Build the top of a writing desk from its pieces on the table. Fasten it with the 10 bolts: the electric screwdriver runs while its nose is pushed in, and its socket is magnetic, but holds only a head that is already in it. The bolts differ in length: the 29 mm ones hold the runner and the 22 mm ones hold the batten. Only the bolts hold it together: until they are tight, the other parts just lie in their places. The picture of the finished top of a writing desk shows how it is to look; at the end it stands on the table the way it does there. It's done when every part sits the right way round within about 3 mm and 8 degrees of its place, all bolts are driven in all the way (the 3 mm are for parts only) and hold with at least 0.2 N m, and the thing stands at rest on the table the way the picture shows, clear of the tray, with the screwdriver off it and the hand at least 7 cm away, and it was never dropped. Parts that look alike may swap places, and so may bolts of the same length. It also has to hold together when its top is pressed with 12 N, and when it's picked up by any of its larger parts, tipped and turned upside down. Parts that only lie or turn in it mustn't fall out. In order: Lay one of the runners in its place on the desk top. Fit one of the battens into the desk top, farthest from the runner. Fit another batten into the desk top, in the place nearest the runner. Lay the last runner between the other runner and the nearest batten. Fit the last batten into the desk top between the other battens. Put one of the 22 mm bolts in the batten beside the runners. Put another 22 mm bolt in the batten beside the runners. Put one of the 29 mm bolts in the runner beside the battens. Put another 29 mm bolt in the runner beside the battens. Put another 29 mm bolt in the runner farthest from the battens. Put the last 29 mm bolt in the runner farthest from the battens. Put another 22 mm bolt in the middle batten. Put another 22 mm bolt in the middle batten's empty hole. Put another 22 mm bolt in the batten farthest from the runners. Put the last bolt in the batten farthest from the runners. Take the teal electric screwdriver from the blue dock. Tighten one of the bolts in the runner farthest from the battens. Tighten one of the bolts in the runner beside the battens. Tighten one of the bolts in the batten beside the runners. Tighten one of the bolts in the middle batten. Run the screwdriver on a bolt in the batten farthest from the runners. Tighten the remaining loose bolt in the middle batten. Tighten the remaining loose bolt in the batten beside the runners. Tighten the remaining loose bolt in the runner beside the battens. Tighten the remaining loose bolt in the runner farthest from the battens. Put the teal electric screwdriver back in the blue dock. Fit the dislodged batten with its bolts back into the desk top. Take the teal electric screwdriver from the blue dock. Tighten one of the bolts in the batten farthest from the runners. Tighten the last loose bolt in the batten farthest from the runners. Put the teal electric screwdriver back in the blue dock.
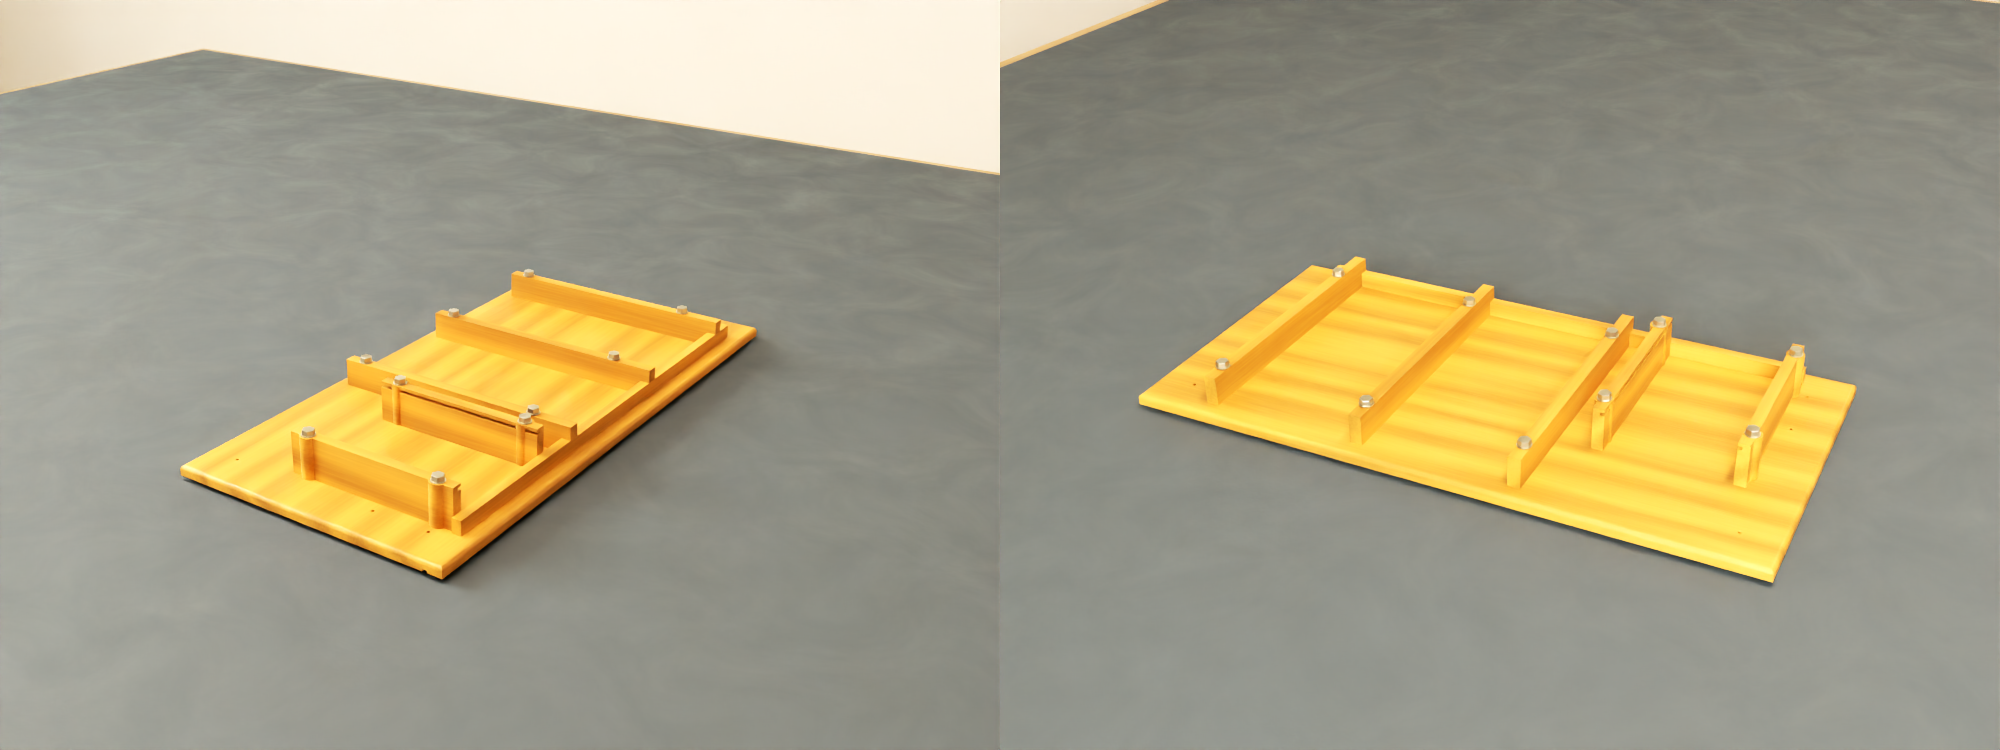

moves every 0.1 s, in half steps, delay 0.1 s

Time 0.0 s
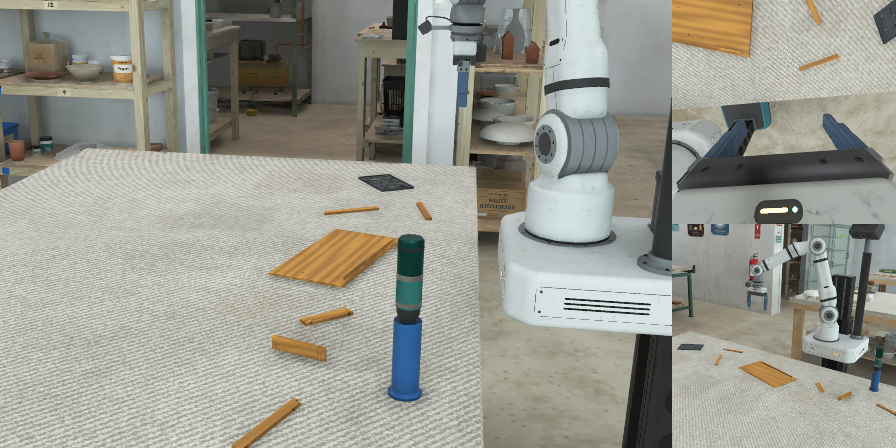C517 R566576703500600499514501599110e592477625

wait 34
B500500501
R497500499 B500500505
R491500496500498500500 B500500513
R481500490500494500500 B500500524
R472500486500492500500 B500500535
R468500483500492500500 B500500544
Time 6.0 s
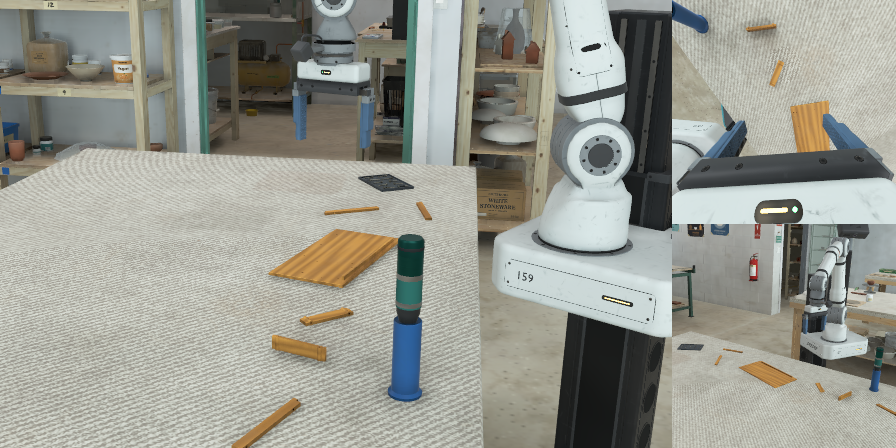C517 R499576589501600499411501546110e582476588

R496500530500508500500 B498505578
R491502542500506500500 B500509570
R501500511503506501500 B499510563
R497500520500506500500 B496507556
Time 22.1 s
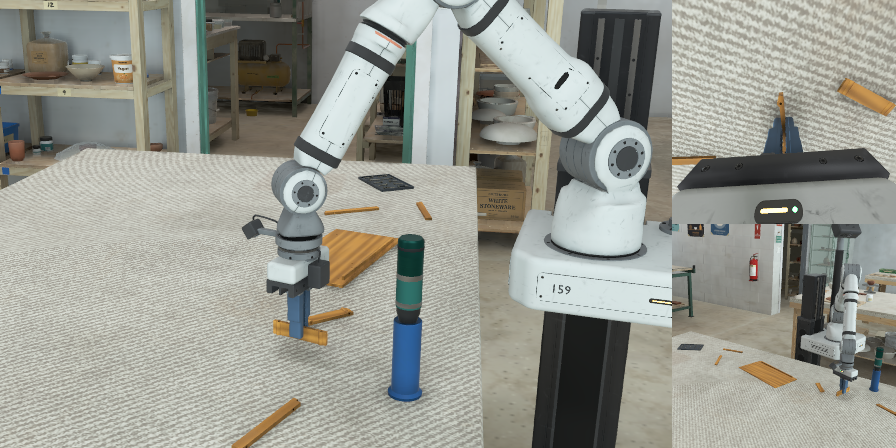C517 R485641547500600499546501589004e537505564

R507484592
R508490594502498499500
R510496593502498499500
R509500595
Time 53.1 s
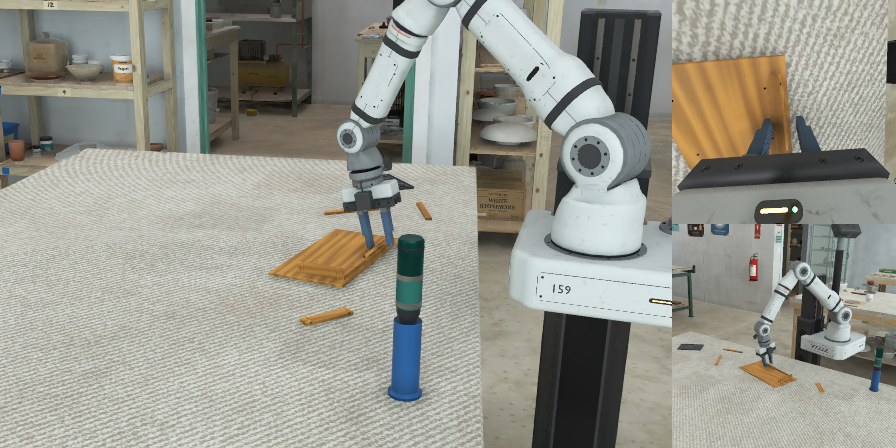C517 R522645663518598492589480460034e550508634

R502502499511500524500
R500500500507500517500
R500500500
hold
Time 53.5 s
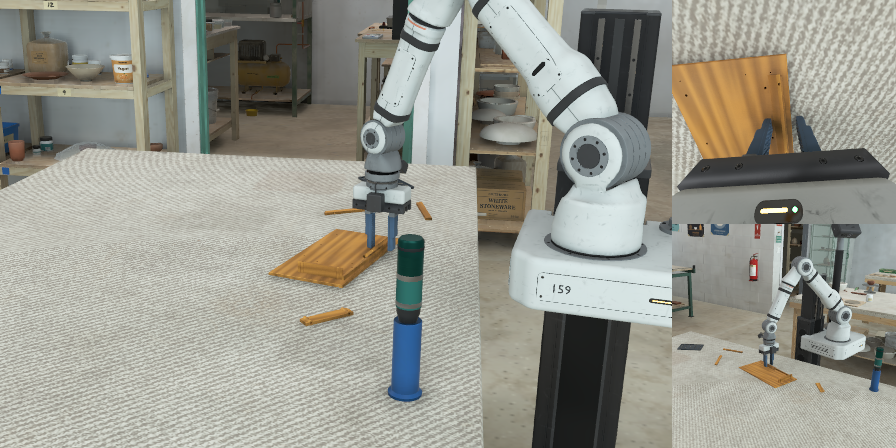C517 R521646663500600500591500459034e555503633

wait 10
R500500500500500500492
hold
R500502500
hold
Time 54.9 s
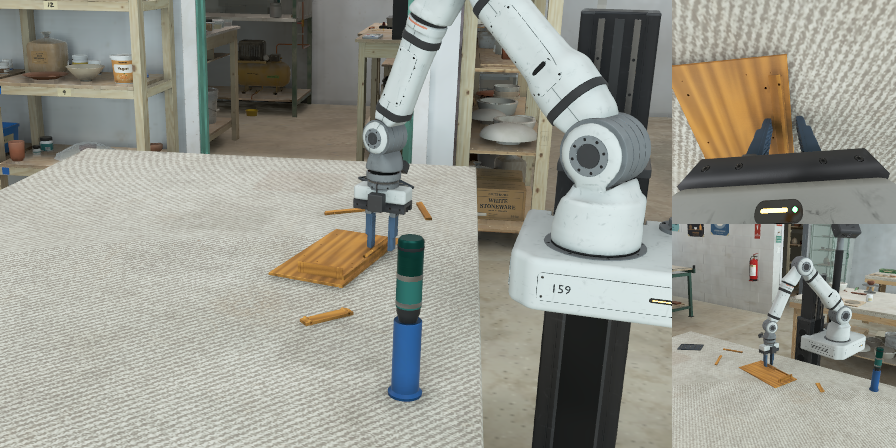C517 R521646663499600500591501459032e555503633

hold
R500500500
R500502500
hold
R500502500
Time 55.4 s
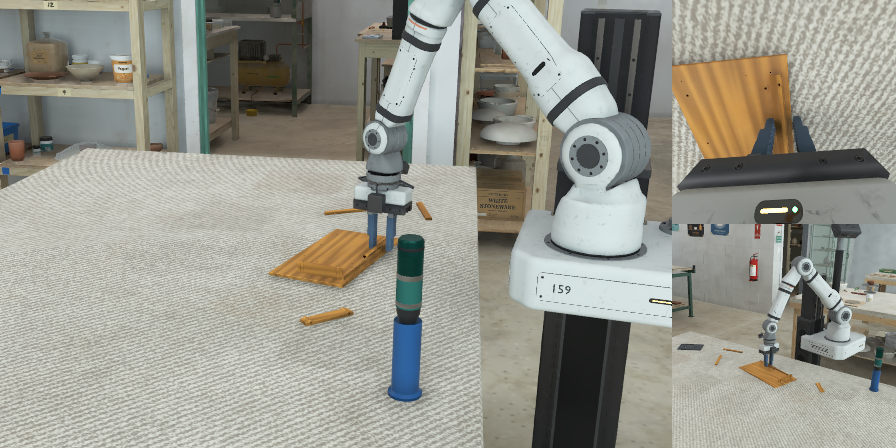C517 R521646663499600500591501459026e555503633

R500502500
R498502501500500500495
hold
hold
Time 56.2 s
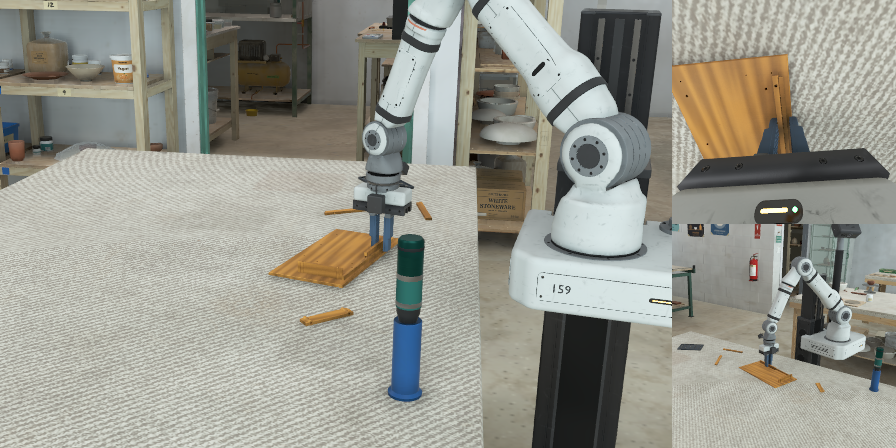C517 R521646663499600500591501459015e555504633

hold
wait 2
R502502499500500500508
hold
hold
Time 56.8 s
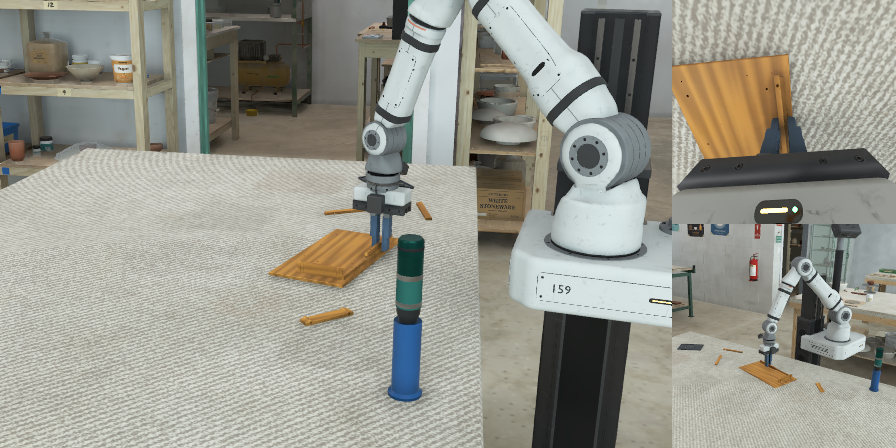C517 R521646664499600500591501459014e555504633

hold
hold
R502498499
R502494499
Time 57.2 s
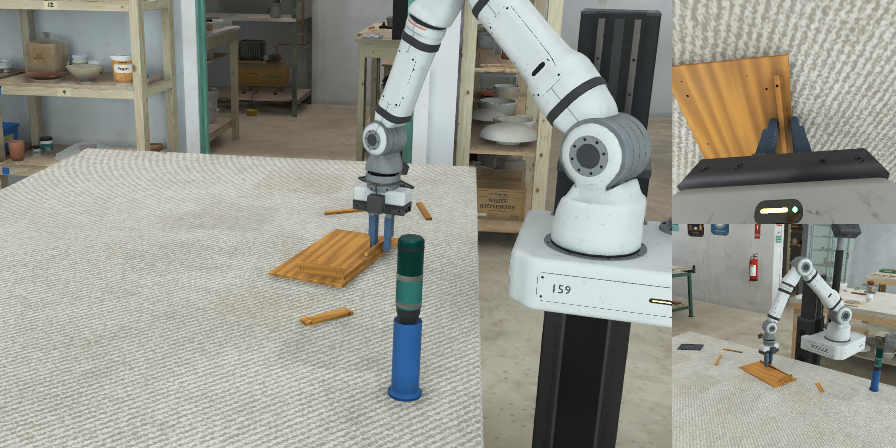C517 R521646664499600500591501459019e555504633

R498490501
R498488501
R497490502
R497494502
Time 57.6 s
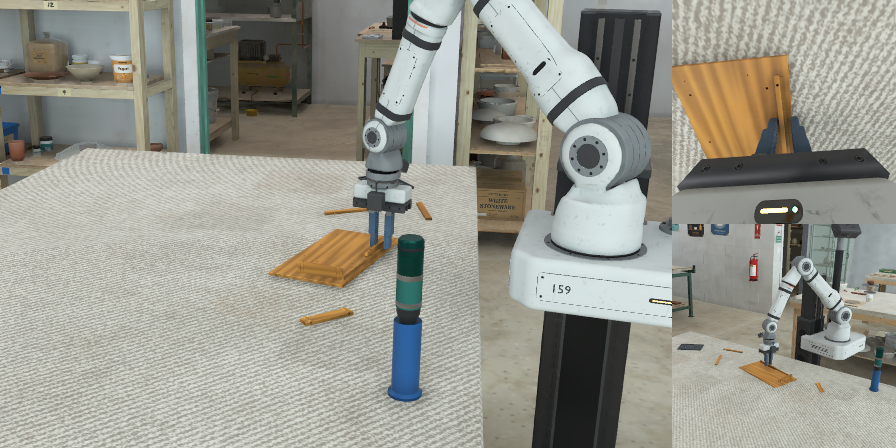C517 R521645664499600500591501459019e556503632

hold
hold
R500500500500500500493
hold
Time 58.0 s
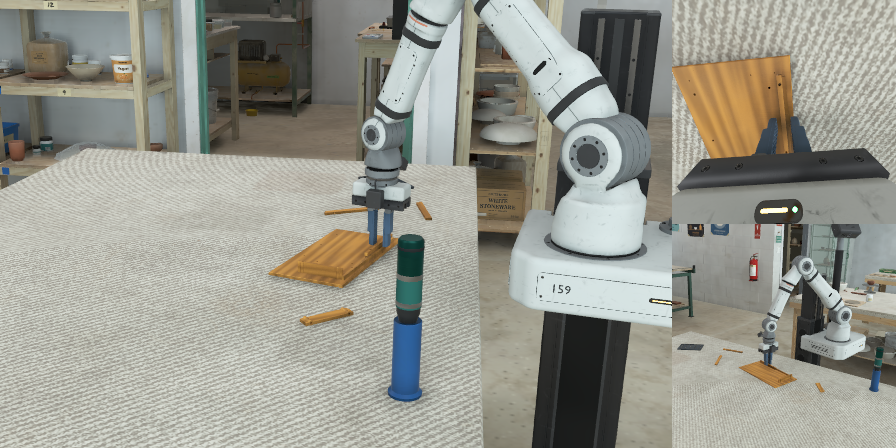C517 R521644664499600500591501459019e556502632

hold
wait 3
R499500498
R499502498
R502502499500500500494
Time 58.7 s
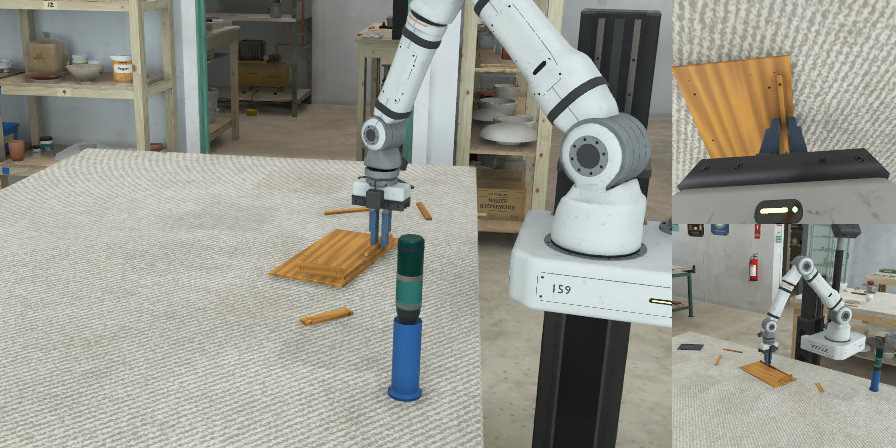C517 R520644664499600500591501459012e556502632

hold
R500500500
hold
hold
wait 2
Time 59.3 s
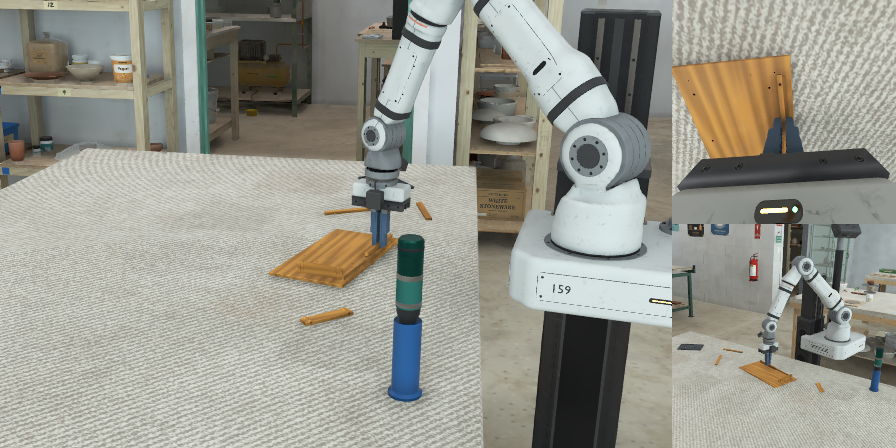C517 R520644664499600500591501459005e556502632

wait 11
R502498499
R502492499
R502484499
R503478501502496499500
R500476504502490499500
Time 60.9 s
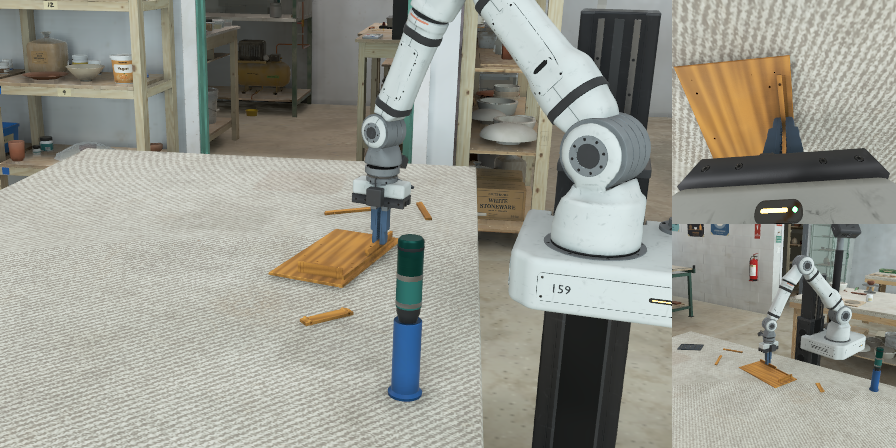C517 R521642664499600500591501459005e556501632

R496476509500480500500
R493478516500468500500
R490486519500454500500
R488494523500444500500
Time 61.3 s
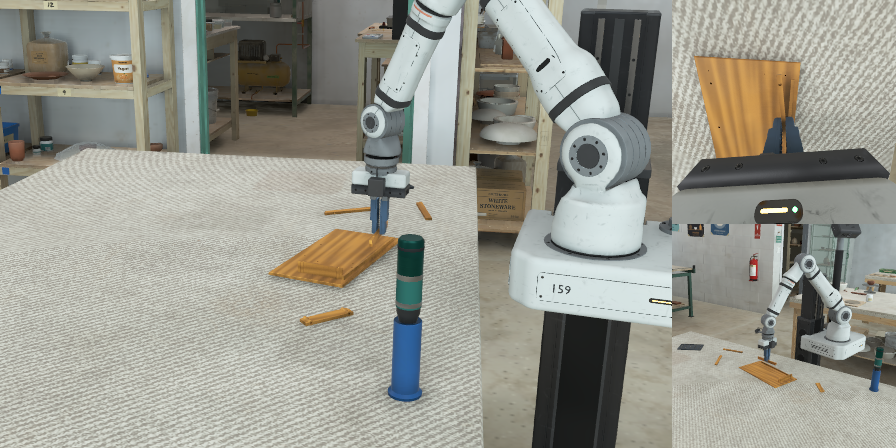C517 R520638666499600500597501477005e558499630

R488498523500440500500
R489498525500438500500
R487498526500438500500
R485500527502436499500
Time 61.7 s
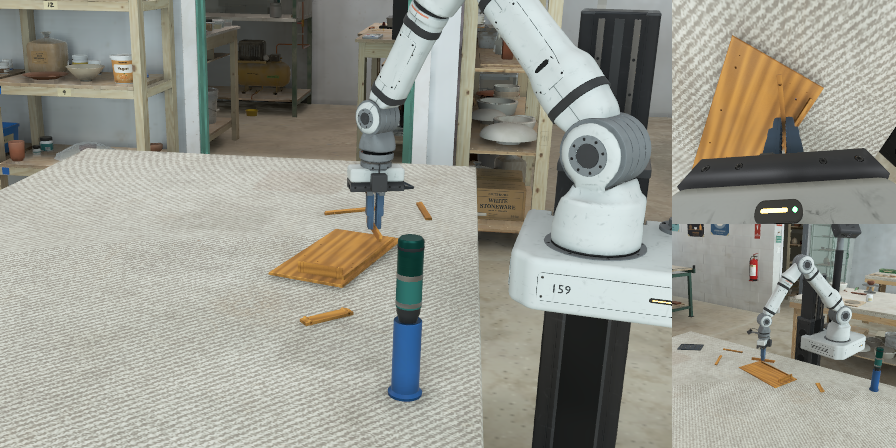C517 R517637670499600500598501521005e558501632

R485500527502436499500
R485500527500436500500
R485502527500438500500
R487502526500438500500
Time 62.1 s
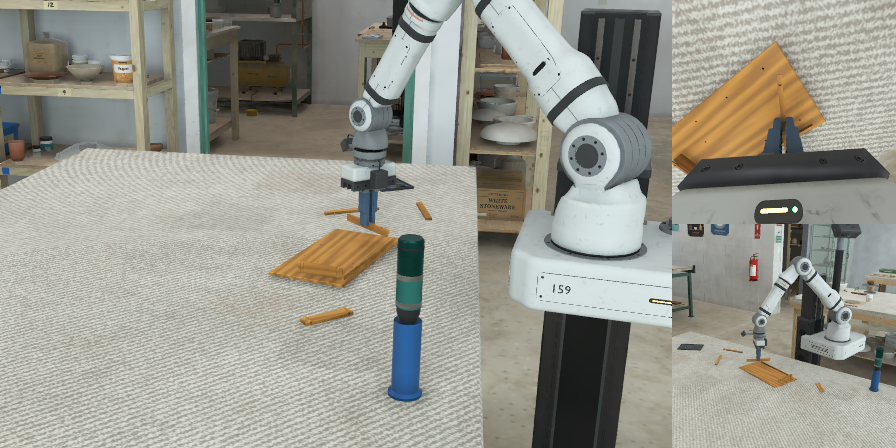C517 R514637676500600500574501568005e556504636

R489502522500444500500
R493500520501452502500
R494502515503466501500
R494500510502478499500
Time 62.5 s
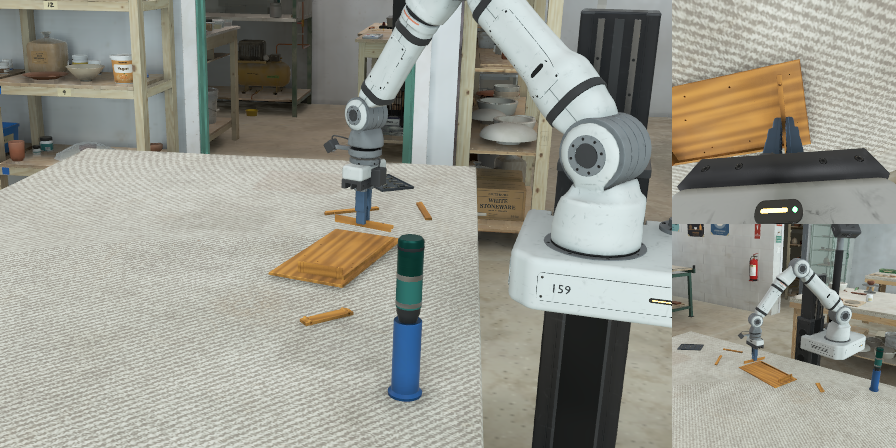C517 R513638680499600500548501588005e556506637

R496500505500488500500
hold
R502500499500500500500
hold
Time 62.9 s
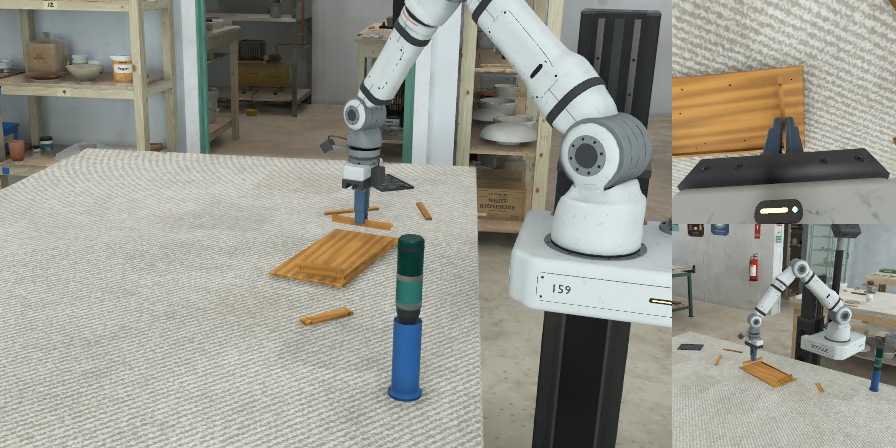C517 R512638681499600500541500591005e556507638

hold
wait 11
R497506499
R497512499
R497520499
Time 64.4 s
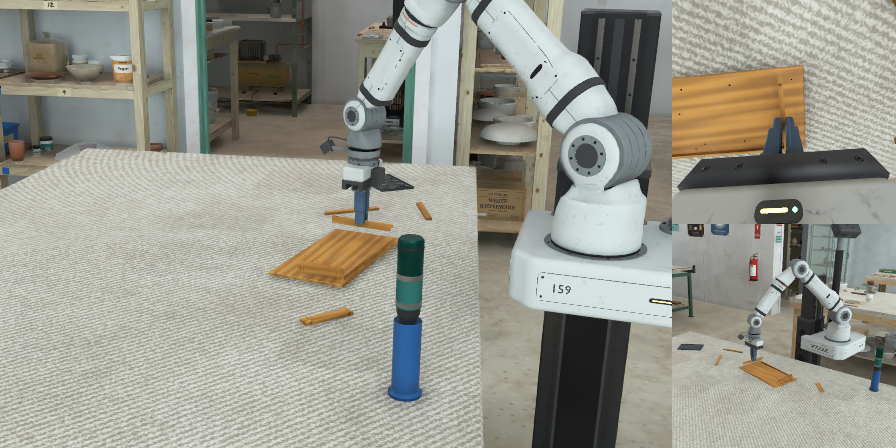C517 R512639680500600500541500591005e555507638

R497522499497500499500
R497520499
R500516500500500500500
R502508499
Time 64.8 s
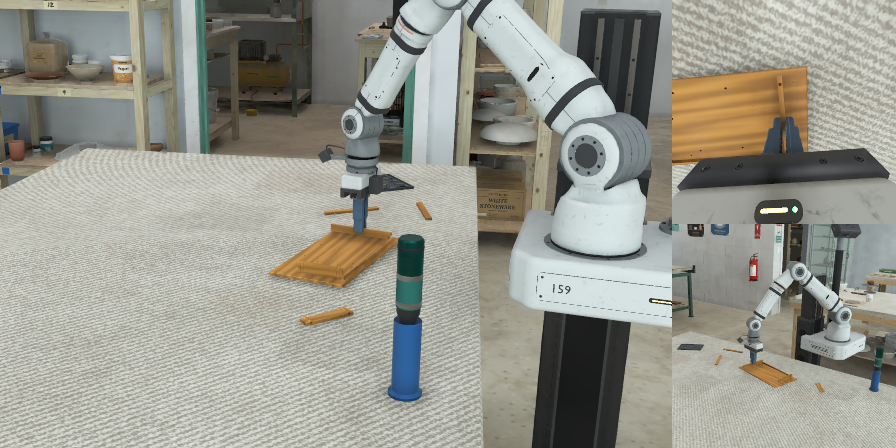C517 R512643680500600499541501591005e553510640

R502504499
R500502500
R500504500
hold
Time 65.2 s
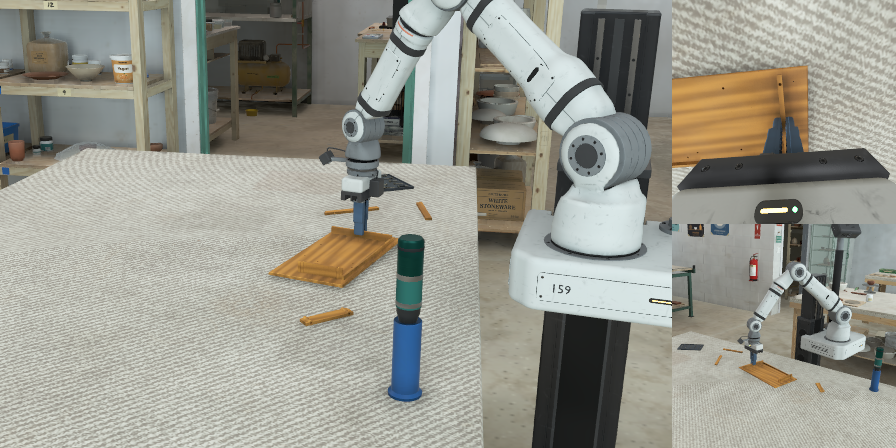C517 R512644680500600499541501591005e553511640

hold
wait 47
R499500498500500500514
R500500500500500500507
hold
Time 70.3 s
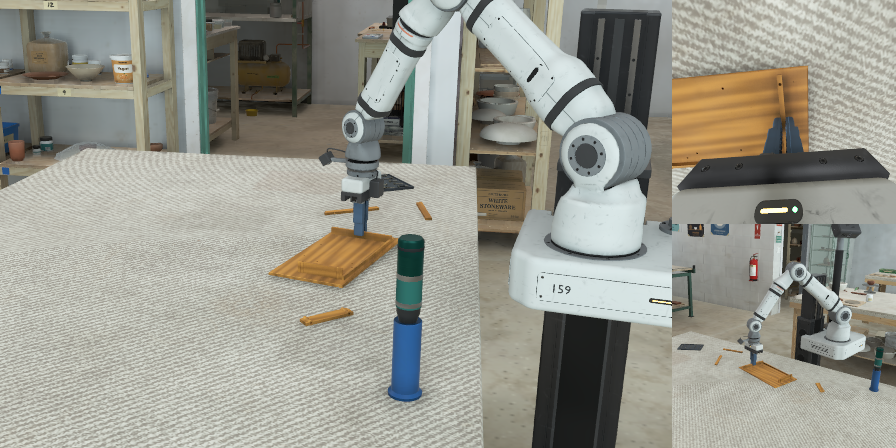C517 R512644680500600499541501591011e553511640

R502500499
R499496498
R499488498
R500482500
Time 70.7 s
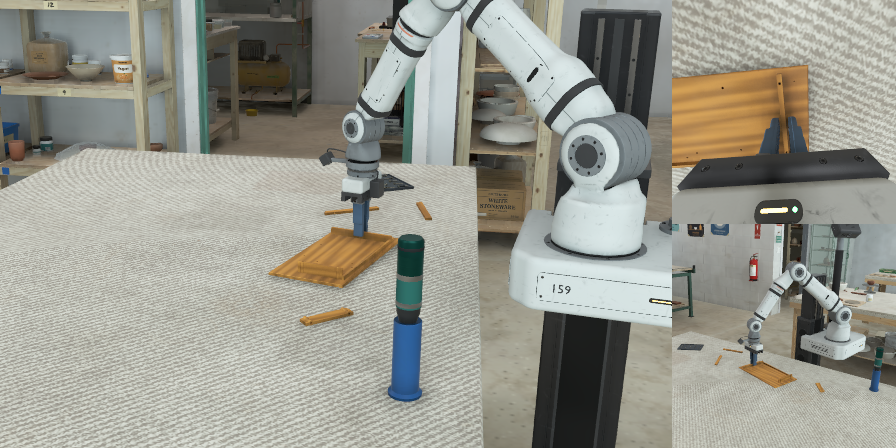C517 R512644680500600499541501591012e553511640

R502480499
R502478499
R500472500
R500460500
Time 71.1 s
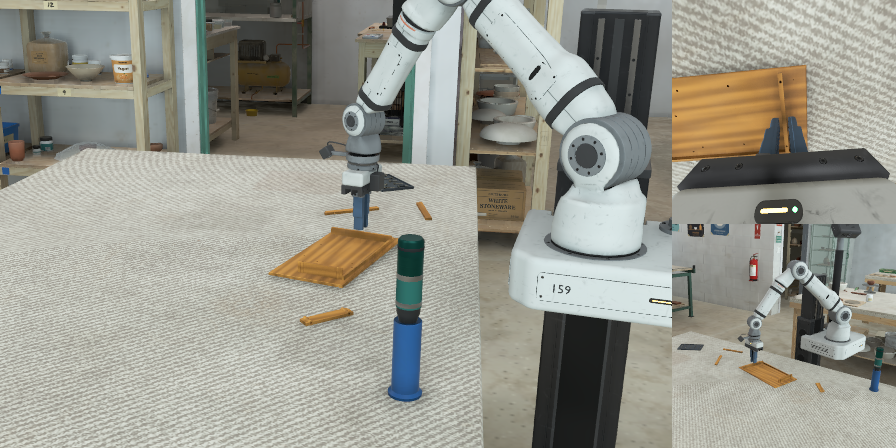C517 R512639680500600499541501591012e555507638

R497444499
R498438497
R497446499
R498464501
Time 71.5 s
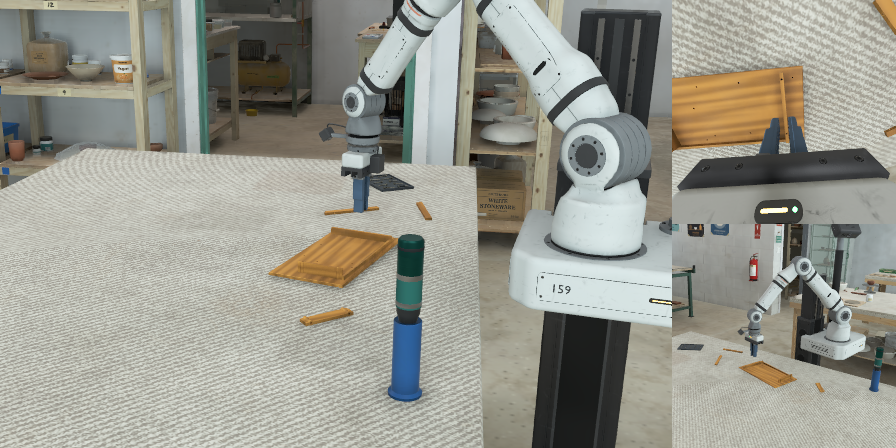C517 R512629680500600499541501591012e558502635

R500484500
hold
hold
hold
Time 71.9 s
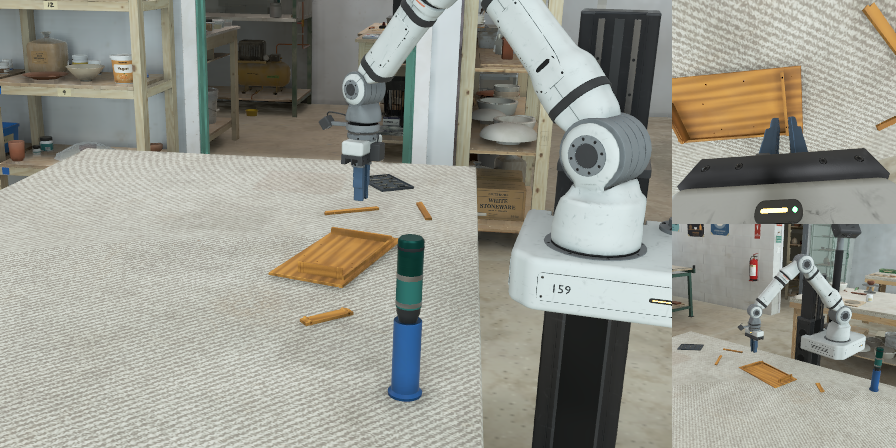C517 R512625680500600499541501591012e560500633

hold
B497500500
B492500499
R502500503 B485500498
R502500503 B478500497
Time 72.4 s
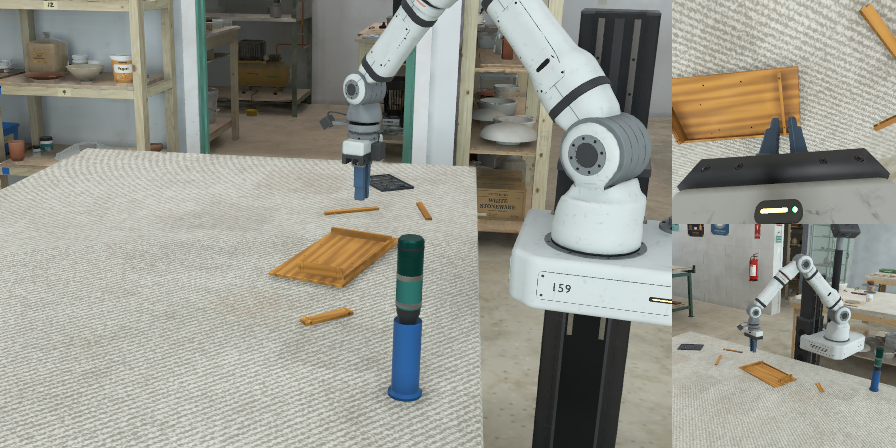C517 R513625683500600499541501591012e561500636

R503500505 B471500495
R503500505500502500500 B465500493
R504500507 B461501491
R506500506 B457501490
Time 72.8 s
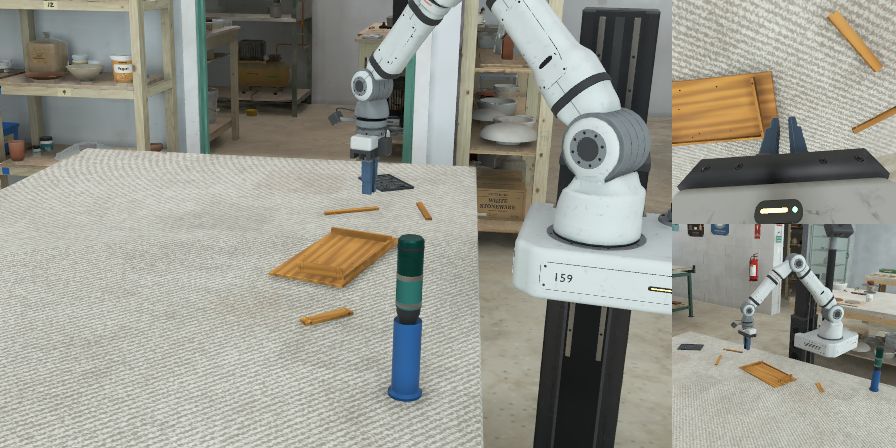C517 R517625696500600499542501591012e564500646

R505500504 B453501491
R504500503 B451502492
B451502492
R498498497 B451502494
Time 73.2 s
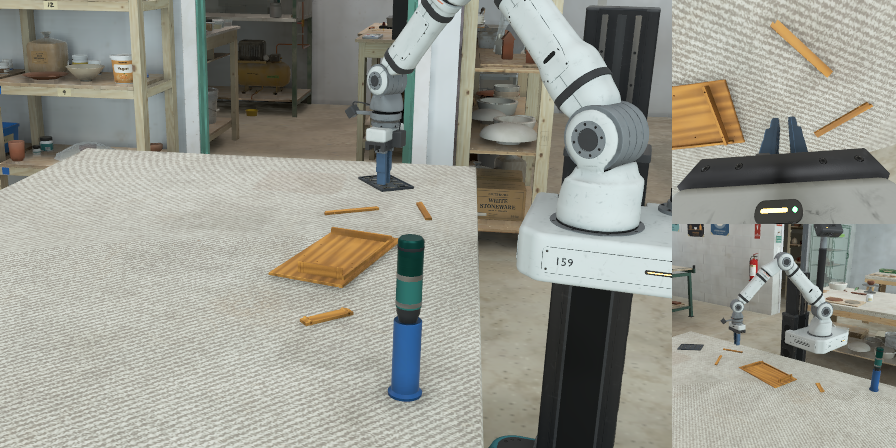C517 R527625718500600499545501590012e571500666

R497498495 B452502497
R496500493 B455502498
R496500493500498500500 B459503499
R498500492 B463503501
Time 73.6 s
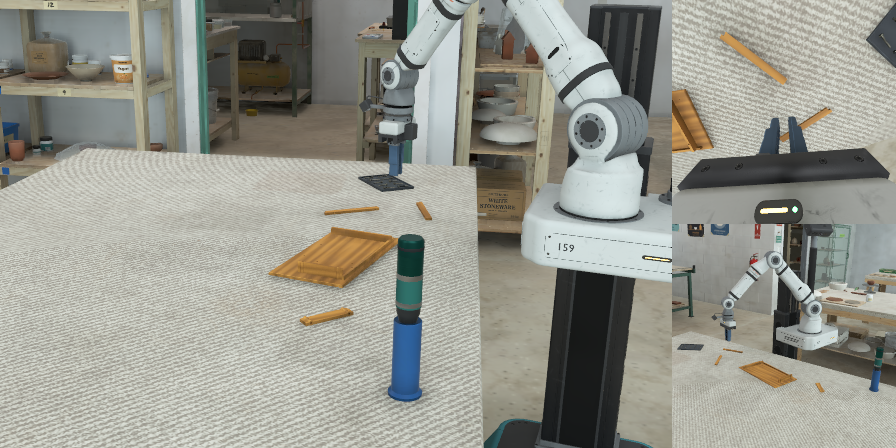C517 R535625738500600499547501589012e579500686

R498500492500498500500 B469503504
R495500491 B475503506
R492500490 B482504507
R496500493500498500500 B489504507
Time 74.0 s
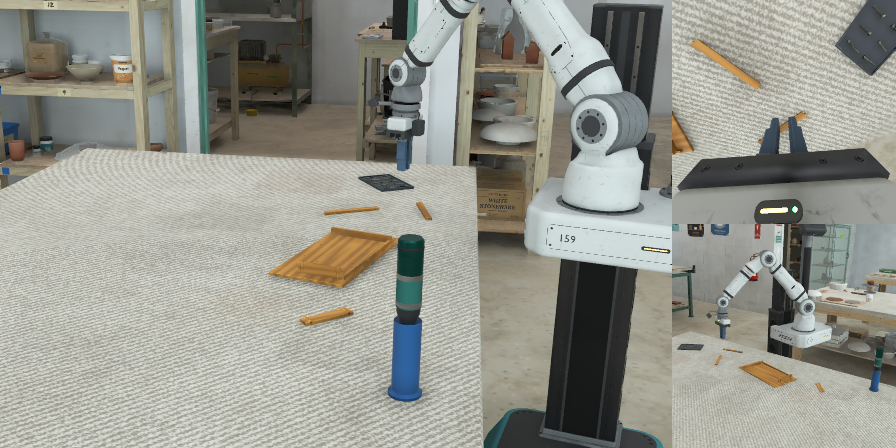C517 R539625749500600499547501588012e584500700

R498500497
R498498497
hold
R501500502
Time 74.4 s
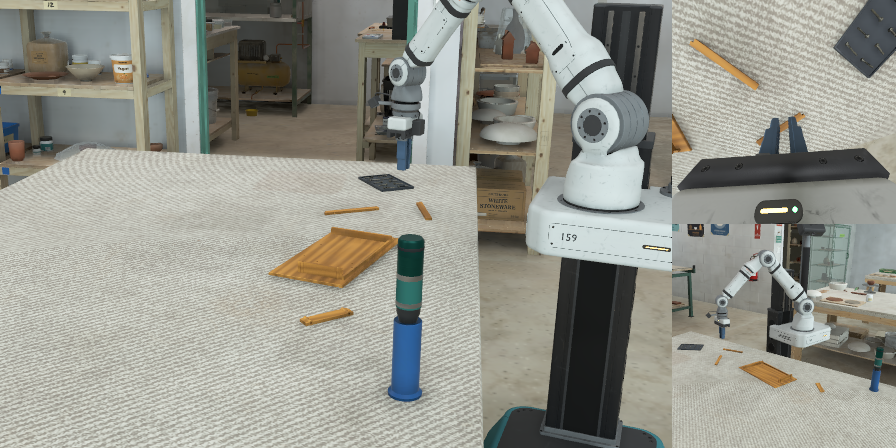C517 R539625749500600499545501589012e585500701

hold
R501500502
hold
R501500502500502500500
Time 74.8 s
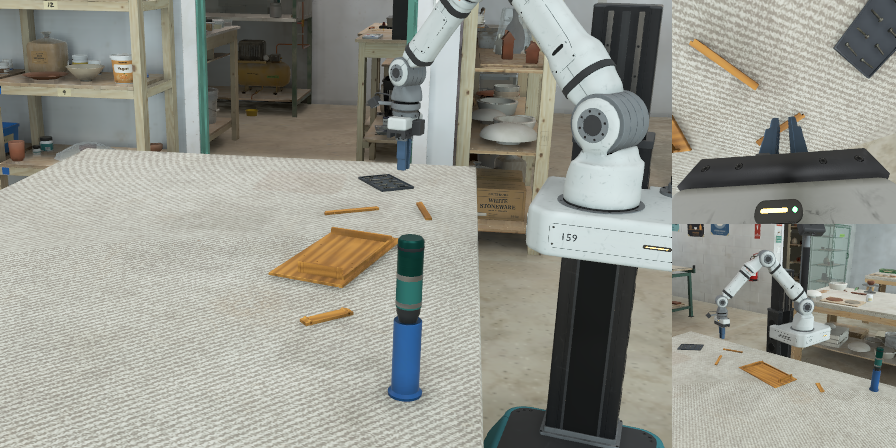C517 R539625750500600499545501589012e585500701

hold
hold
B500500500
hold
hold
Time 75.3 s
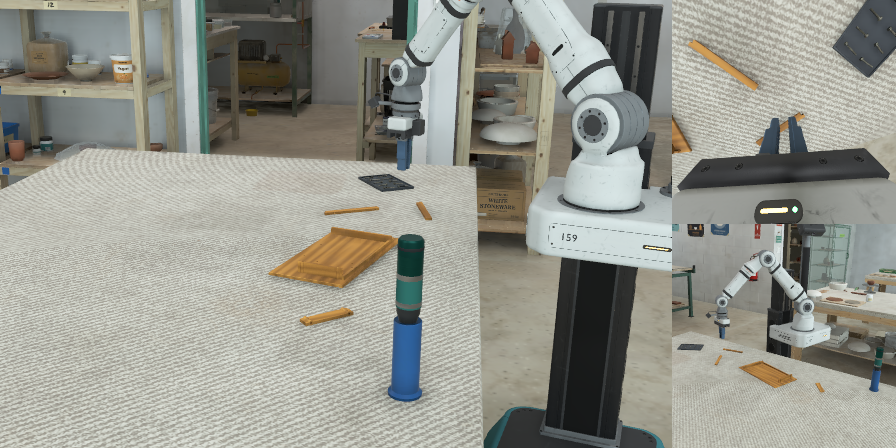C517 R539625750500600499546501589012e585500701

hold
hold
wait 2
R500500500500500500528
R502502499500494500500
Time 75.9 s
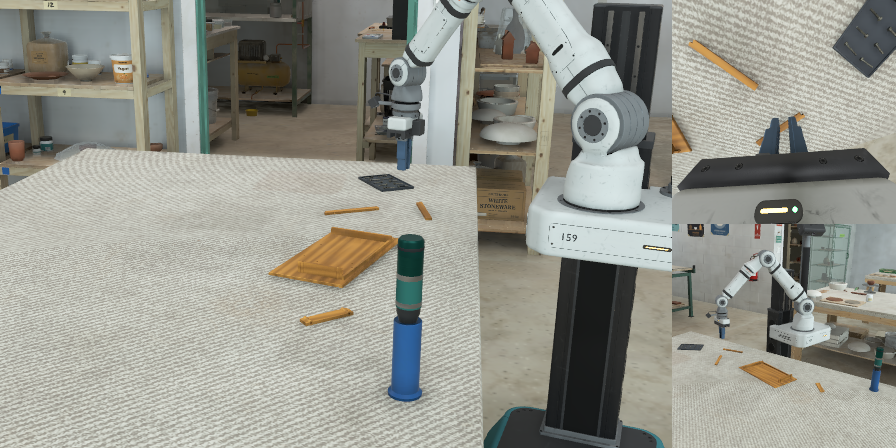C517 R539625750500600499546501589012e585500701

R503502496500486500500
R505504493500474500500
R509506491500462500500
R510510490500450500500
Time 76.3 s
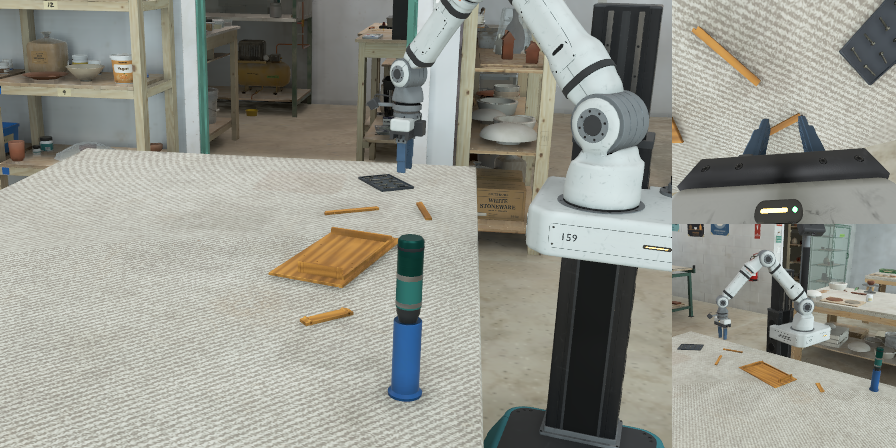C517 R541626748500600499529501596040e585500701

R512512489500440500500
R514512488500436500500
R515510490500436500500
R517510489500436500500
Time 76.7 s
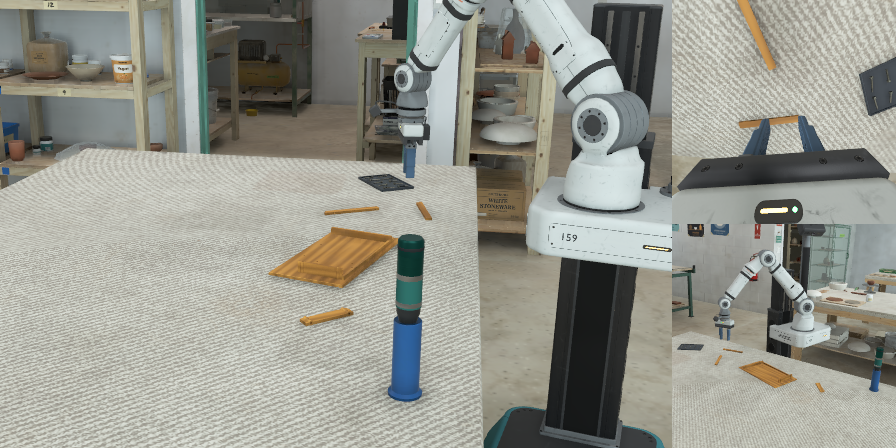C517 R544628746500600499490501599040e585499701

R516510487500436500500
R514510488501438502500
R515510490500438500500
R513510490502436499500
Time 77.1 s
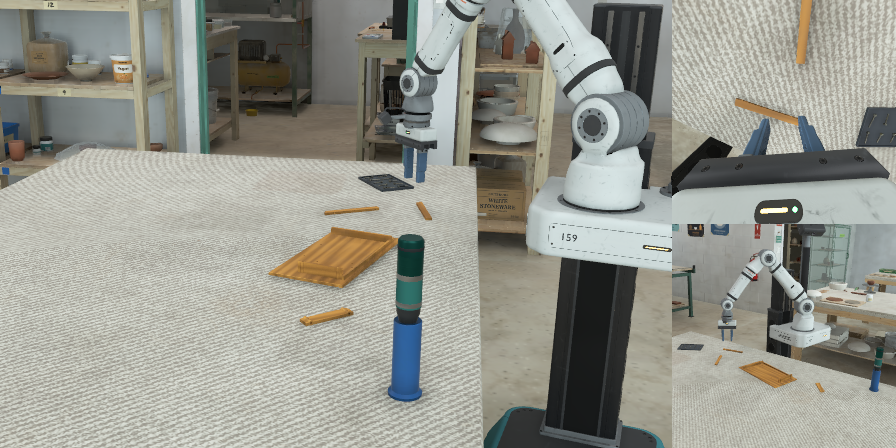C517 R548631744500600499441501581040e586499700

R512510489502436499500
R513512486500436500500
R514512488500436500500
R514512488500436500500
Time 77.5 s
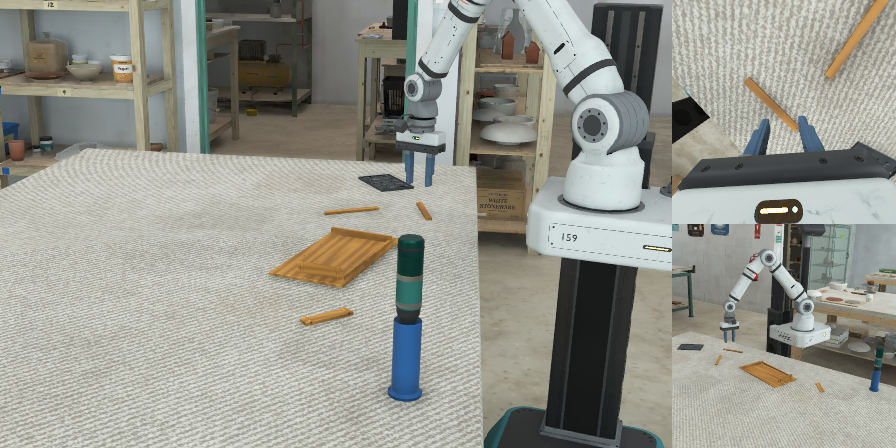C517 R551633742501600500413501550040e586498700

R511510487500436500500
R511510487500442500500
R510508490500450500500
R508506493500464500500
